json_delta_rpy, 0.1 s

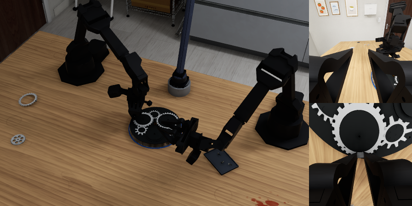R 267 -88 39, 7 -15 -99, 93 36 1, 11. L 415 103 202, 0 -100 1, -100 0 -10, 30. Camera 1323 502 1231, -66 -31 -68, -41 91 -1

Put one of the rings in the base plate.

{"right": {"position": {"x": 0.8, "y": -0.2, "z": 0.3}, "rotation": {"roll": -0.1, "pitch": -0.2, "yaw": 0.0}, "grip": 0.39}}
